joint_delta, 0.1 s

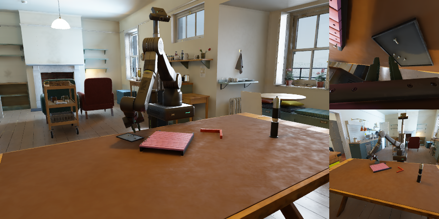R joints 50 66 73 -6 79 -36, 273 -395 52, -48 40 -78, -26 -92 -30, 19. Torso joints 490. Base. Camera 1463 -921 415, -84 51 -19, 52 85 -1

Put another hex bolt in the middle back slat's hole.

R492552441450588630500 B500500500
